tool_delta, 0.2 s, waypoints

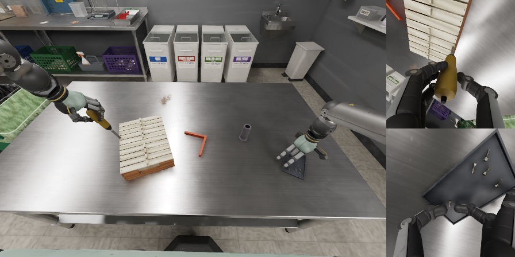R 527 681 413, 0 100 -1, -90 0 -43, 11, tips 0 -15 129, 23 102 129, 0 14 131, -23 102 129. L -410 439 452, 16 94 29, -83 29 -47, 30, tips 0 19 143, 23 -14 144, 0 -29 146, -23 -15 145. Base. Camera 689, 0 75 66, 100 0 0

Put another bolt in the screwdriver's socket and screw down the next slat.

R500500504500500499499t500501500i500500500m500499500r500500500 L499529499518500497485t500476489i500504499m500531487r500506497 B500500500
